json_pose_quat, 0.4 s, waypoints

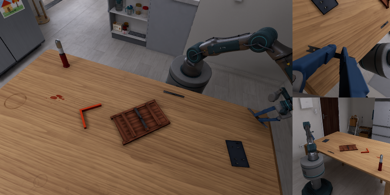R 378 439 95, 14 -55 -82, -70 -64 31, 16. Base. Camera 1110 -99 887, -60 -13 -79, -32 94 9
{"arm": {"position": [0.378, 0.439, 0.095], "rotation": [0.242, 0.889, -0.349, 0.172], "gripper": 0.016}, "base": [0.000, 0.000, 0.000]}

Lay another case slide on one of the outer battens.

{"arm": {"position": [0.379, 0.438, 0.095], "gripper": 0.011}, "base": [0.001, -0.006, 0.000]}
